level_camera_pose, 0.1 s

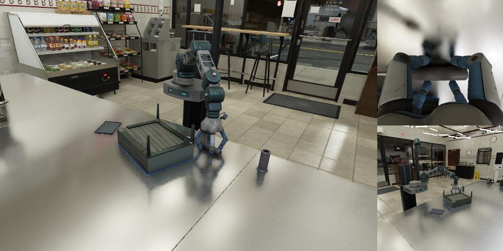R 133 577 1032, 1 100 -2, 1 -2 -100, 74, tips 0 -47 157, 46 0 157, 0 46 157, -46 0 157. Base. Camera 1358, 2 41 91, 100 -5 0
R533644508501600498501498400074t500500500i500500500m500500500r500500500 B500500500

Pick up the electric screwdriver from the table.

R533644508501600500501500400036t500517496i475500493m500475493r524500494
